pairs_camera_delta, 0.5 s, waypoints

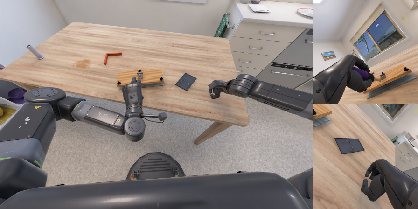R 322 -57 629, -1 53 85, 7 -84 53, 1, tips 17 36 106, 18 59 108, 7 44 74, -10 40 66, -21 39 60. L -87 -80 507, -8 -33 94, 13 93 34, 21, tips 14 -25 124, 23 -59 125, 6 -64 125, -11 -43 57, -22 -42 51. Base. Head -3 53. Camera 557, 0 -53 -85

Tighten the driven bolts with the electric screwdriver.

R: position x=+0 y=+0 z=-1 rotation rx=+0.0 ry=-0.2 rz=+0.0 grip=-1 thumb thumb_x=+0 thumb_y=+0 thumb_z=+0 index index_x=+0 index_y=+0 index_z=+0 middle middle_x=+0 middle_y=+0 middle_z=+0 ring ring_x=+0 ring_y=+0 ring_z=+0 little little_x=+0 little_y=+0 little_z=+0 | L: position x=-1 y=+14 z=+23 rotation rx=+8.5 ry=-0.3 rz=-0.2 grip=-15 thumb thumb_x=+0 thumb_y=-23 thumb_z=-7 index index_x=-2 index_y=+10 index_z=-4 middle middle_x=+0 middle_y=+10 middle_z=-5 ring ring_x=+0 ring_y=+0 ring_z=-1 little little_x=+1 little_y=+2 little_z=+1 | base forward=+0 left=+0 turn_left=+0.0
